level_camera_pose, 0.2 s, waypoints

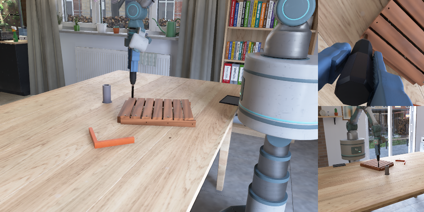R -107 227 1199, -4 100 -2, 37 0 -93, 29. Base. Camera 405, 1 32 95, 100 -3 0
R473557550496600498537500407029 B500500500

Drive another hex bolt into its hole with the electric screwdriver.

R474558550496600499536500407000
